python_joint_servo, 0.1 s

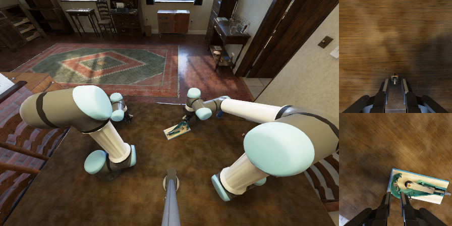R joints 24 6 119 126 90 -19, 432 -109 117, 0 0 -100, -68 74 0, 19. L joints -18 6 138 144 90 -20, 454 411 28, 0 1 -100, 3 100 1, 26. Camera -85 5 857, 61 4 -79, 6 -100 0
right.servo_j([0.418, 0.111, 2.084, 2.201, 1.575, -0.325])
right.gripper.move(0.019)
left.servo_j([-0.320, 0.096, 2.415, 2.507, 1.574, -0.347])
left.gripper.move(0.026)

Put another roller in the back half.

right.servo_j([0.420, 0.106, 2.072, 2.181, 1.575, -0.323])
left.servo_j([-0.320, 0.100, 2.421, 2.520, 1.574, -0.347])
